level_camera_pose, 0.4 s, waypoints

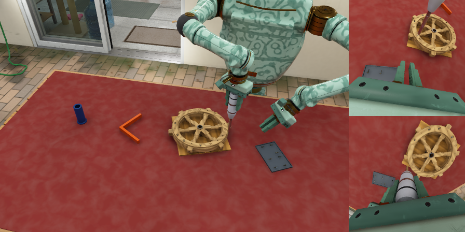R 223 746 870, 0 100 -1, -74 1 68, 37. L 368 870 865, -68 73 -10, -16 -1 99, 12. Base. Camera 985, -1 68 73, 100 1 0
R556687467500600499426501568037 L592717466432573490484499599012 B500500500

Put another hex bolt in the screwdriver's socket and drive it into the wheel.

R540691461500600499426501568027 L594706463469590469428499570012 B500501500
